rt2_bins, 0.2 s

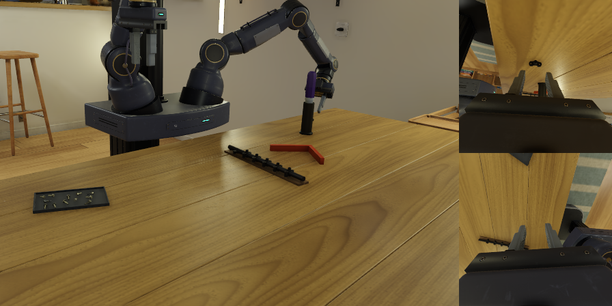R 372 -338 282, 0 -1 -100, -98 -18 0, 38. L 301 542 47, 19 -65 -73, 96 29 0, 40. Base. Camera 1264 -976 397, -65 70 -30, 72 69 5

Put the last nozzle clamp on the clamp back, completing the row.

0 128 128 128 128 128 128 166 127 131 125 129 127 125 163 128 128 128
